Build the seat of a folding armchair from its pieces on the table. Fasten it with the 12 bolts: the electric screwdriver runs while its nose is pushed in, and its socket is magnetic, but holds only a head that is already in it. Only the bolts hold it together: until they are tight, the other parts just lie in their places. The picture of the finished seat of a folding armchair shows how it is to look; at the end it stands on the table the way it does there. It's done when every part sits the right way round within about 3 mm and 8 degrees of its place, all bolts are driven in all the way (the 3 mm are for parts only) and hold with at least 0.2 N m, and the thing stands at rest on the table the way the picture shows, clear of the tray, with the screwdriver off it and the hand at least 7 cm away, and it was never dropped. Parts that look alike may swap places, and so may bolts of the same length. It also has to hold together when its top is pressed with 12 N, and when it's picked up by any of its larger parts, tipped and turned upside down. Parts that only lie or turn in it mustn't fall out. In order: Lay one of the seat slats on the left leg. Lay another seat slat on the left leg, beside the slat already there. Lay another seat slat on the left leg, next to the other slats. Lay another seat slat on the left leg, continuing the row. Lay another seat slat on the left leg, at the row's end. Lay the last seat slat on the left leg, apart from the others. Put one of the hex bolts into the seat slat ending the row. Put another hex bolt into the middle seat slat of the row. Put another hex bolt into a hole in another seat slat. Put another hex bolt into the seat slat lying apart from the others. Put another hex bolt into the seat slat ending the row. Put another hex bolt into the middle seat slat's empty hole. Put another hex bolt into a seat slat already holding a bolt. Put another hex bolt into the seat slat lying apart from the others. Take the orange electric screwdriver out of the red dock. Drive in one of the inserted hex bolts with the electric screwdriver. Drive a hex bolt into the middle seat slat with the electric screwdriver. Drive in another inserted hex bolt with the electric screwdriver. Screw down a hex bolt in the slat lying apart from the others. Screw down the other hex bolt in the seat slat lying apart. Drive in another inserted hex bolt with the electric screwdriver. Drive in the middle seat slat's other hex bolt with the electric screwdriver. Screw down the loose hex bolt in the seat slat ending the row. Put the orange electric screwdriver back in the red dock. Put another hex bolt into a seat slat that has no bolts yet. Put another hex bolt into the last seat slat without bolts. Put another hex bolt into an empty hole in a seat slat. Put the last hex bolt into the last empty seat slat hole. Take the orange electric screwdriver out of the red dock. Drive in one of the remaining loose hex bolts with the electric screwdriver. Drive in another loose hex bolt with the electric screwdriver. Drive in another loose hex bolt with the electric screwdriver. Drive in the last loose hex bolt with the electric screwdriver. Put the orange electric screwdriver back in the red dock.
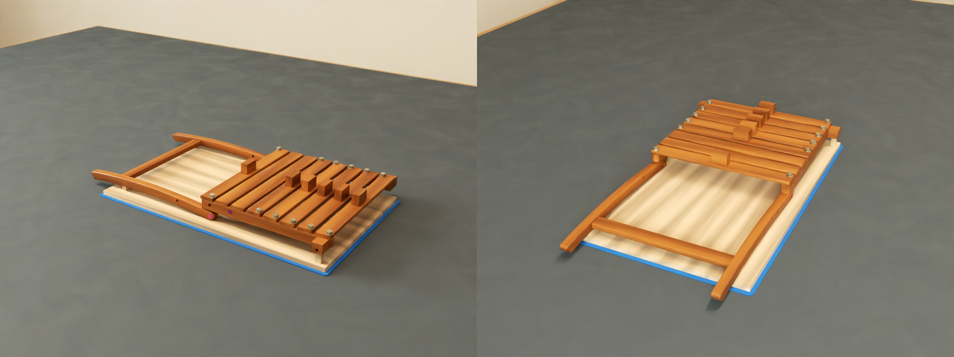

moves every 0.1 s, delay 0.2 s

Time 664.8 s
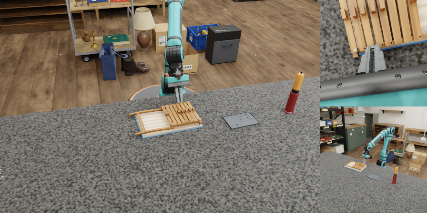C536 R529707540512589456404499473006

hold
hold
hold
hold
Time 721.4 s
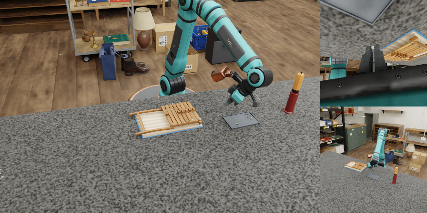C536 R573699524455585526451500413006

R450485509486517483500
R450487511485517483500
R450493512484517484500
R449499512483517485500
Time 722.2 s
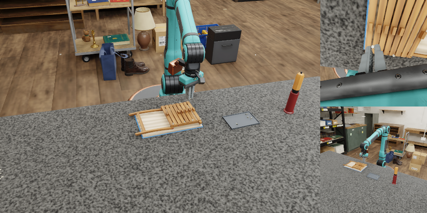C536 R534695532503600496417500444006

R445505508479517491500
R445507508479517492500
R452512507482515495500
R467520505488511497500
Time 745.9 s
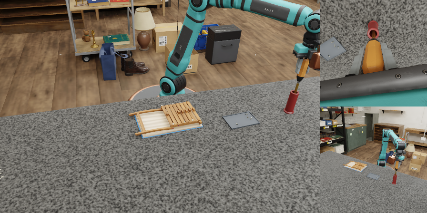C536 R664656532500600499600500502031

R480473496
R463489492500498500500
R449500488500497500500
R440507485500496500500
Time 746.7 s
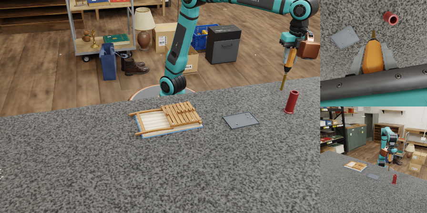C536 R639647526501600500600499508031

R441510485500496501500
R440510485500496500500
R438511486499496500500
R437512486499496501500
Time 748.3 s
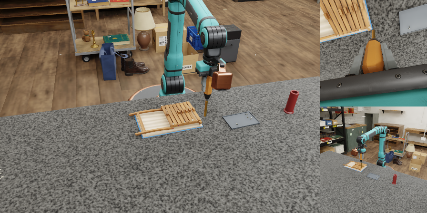C536 R552668504501600500596499527031

hold
hold
hold
hold
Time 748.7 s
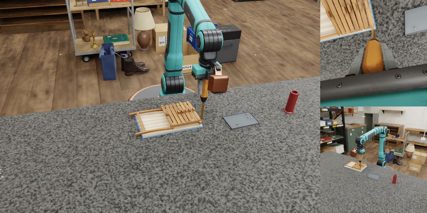C536 R551669504500600499596500527031

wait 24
R500499502
hold
hold
R500498501
hold
hold
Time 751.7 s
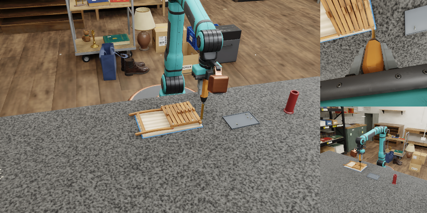C536 R551669504500600499596500527031

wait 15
R500498503
R499498507
R499498510
R499498509
R500499506
R500500503
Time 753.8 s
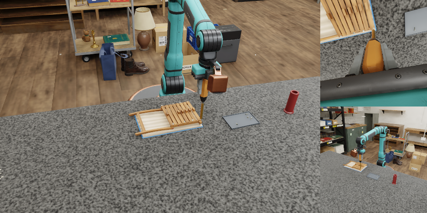C536 R551669506500600499596500527031

R500501502
R500501501
hold
R499499502
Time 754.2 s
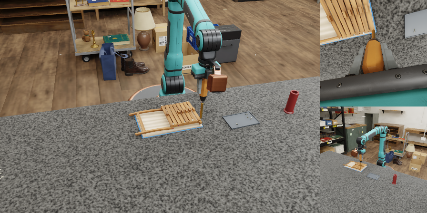C536 R551670507500600499596500527031

hold
R499499501
R501499500
R501499501
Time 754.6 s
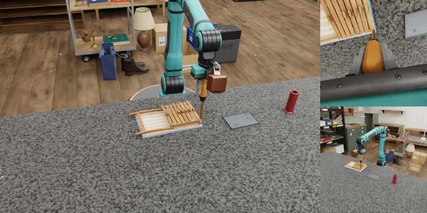C536 R551670507500600499596500527031

hold
hold
R499498501
hold
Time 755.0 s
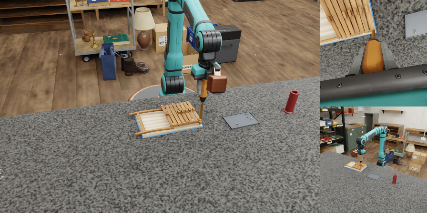C536 R551671507500600499596500527031

R500499501
hold
hold
hold
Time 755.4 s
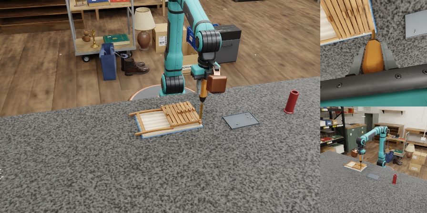C536 R551671507500600499596500527031

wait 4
R500501501
R501502501
R501503501
hold
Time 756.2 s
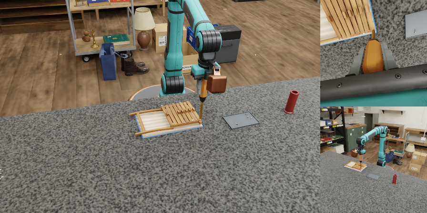C536 R551671507500600499596500527031

hold
R500501501
hold
R500502501
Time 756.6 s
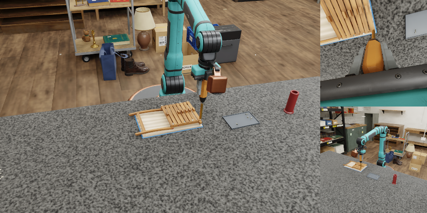C536 R551671507500600499596501527031

hold
hold
hold
hold
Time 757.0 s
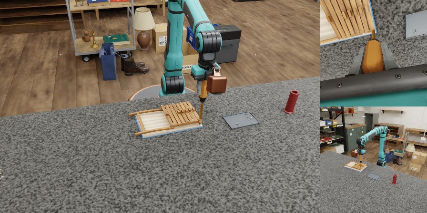C536 R551672507500600499596500527031

hold
hold
hold
hold
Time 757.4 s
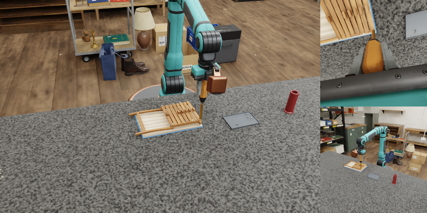C536 R551672507500600499596500527031

hold
hold
hold
hold
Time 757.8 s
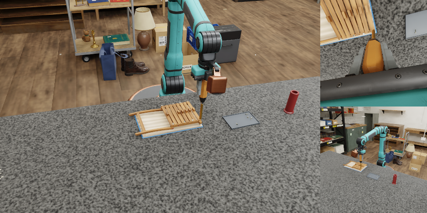C536 R551672507500600499596500527031

hold
R500502501
hold
R500502501
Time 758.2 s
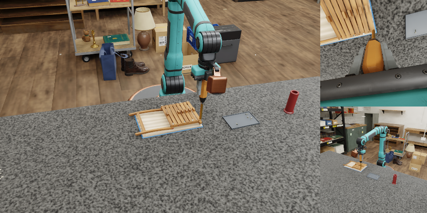C536 R551672507500600499596500527031

R500502501
hold
hold
hold
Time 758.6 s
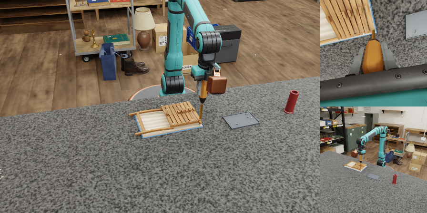C536 R551672507500600499596500527031

R500502501
hold
hold
hold
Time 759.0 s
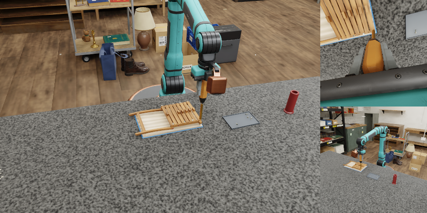C536 R551672507500600499596500527031

hold
hold
hold
hold
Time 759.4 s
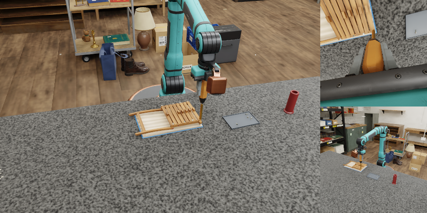C536 R551672507500600499596500527031

hold
hold
hold
R500502501
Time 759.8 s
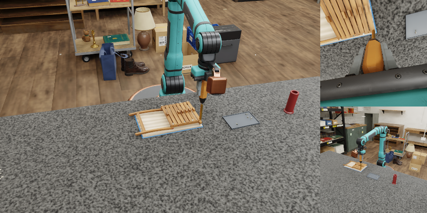C536 R551672507500600499596500527031

hold
hold
hold
hold
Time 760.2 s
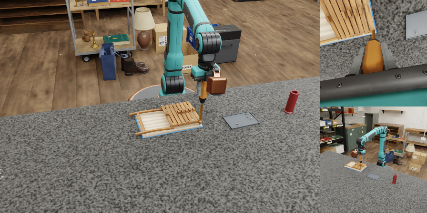C536 R551673507500600499596500528031

hold
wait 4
R500498501
R500487502
R501477502
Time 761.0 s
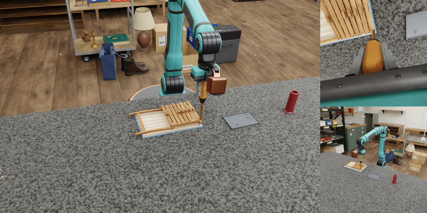C536 R551673507500600499596500527031

R501478502
R500487502
hold
R500498501
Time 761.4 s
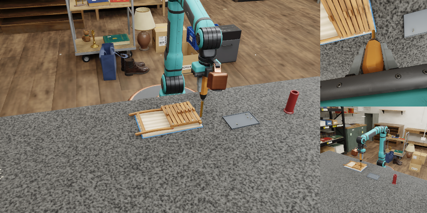C536 R551667507500600499596500527031

hold
hold
hold
hold
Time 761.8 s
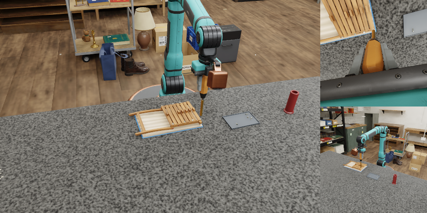C536 R551667507500600499596500527031

hold
hold
hold
hold
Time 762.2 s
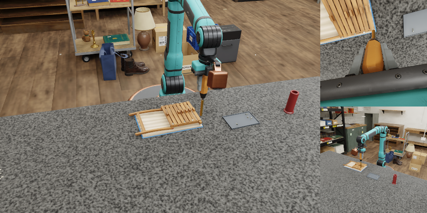C536 R551667507500600499596500527031

hold
hold
hold
hold
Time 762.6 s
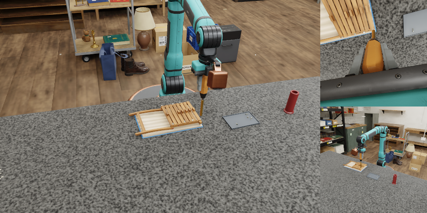C536 R551667507500600499596500527031

hold
hold
hold
hold
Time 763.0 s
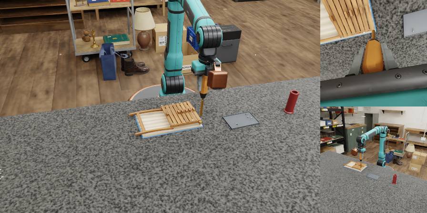C536 R551667507500600499596500527031

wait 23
R493497497
R484497490
R478501486
R478506486
R485506491
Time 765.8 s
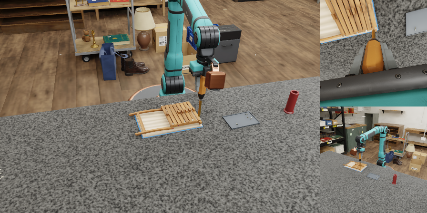C536 R547666505500600499596500527031

hold
hold
hold
hold
